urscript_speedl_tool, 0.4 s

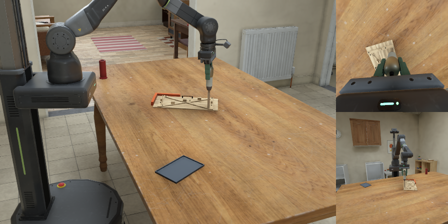R 189 489 1574, 7 100 -1, -32 1 -95, 34. Base. Camera 1420, 0 39 92, 100 0 0

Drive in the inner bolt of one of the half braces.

speedl(in_tool([-0.018, -0.006, -0.009, -0.04, 0.11, -0.01]), a=5)
rq_move(252)
set_base([0.000, 0.000, 0.000])
